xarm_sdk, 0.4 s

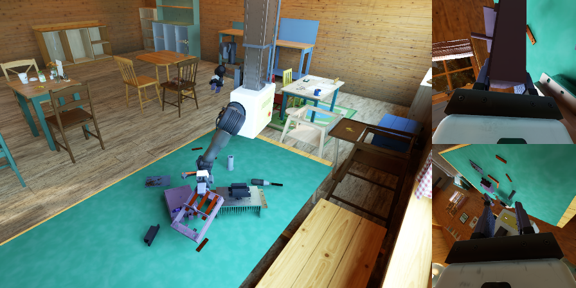R 418 -234 326, -20 74 -65, -38 -67 -64, 41. L -56 661 172, -46 81 -36, 0 -40 -91, 42. Base. Camera -586 1422 1024, 44 -73 -53, -86 -52 0
right.set_servo_cartesian([417.5, -234.5, 326.1, -135.4, 24.3, -7.6])
right.set_gripper_position(366)
left.set_servo_cartesian([-56.3, 660.7, 172.1, -111.5, 10.7, 25.3])
left.set_gripper_position(380)
base.move(0.0, 0.0, 0.0)

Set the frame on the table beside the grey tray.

right.set_servo_cartesian([417.8, -233.9, 344.5, -135.3, 24.3, -7.6])
left.set_servo_cartesian([-55.9, 661.6, 191.7, -110.5, 10.6, 25.5])
left.set_gripper_position(290)
